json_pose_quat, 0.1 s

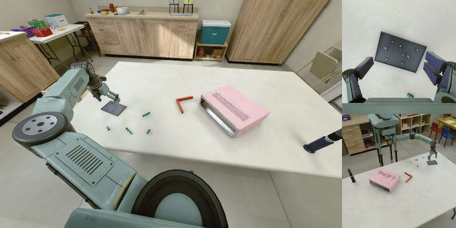R 726 482 71, 20 1 -98, 2 -100 -1, 112. Base. Camera 233 10 574, 65 9 -75, 13 -99 0
{"arm": {"position": [0.726, 0.482, 0.071], "rotation": [0.003, -0.995, -0.008, -0.101], "gripper": 0.112}, "base": [0.000, 0.000, 0.000]}

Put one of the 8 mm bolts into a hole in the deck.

{"arm": {"position": [0.726, 0.480, 0.074], "rotation": [0.000, -0.993, -0.002, -0.116], "gripper": 0.119}}
